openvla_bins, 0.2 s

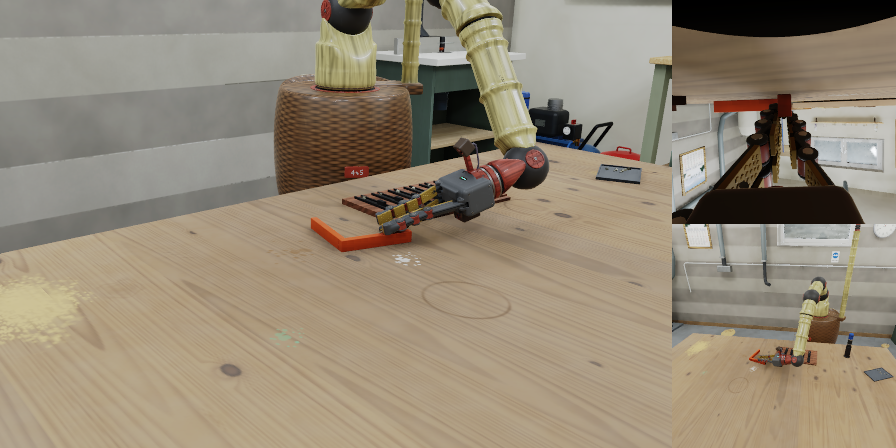R 92 0 1118, -89 37 -26, 39 31 -87, 7. Base. Camera 389, 2 -95 -32

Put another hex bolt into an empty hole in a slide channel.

128 123 127 128 128 128 13 128 128 128
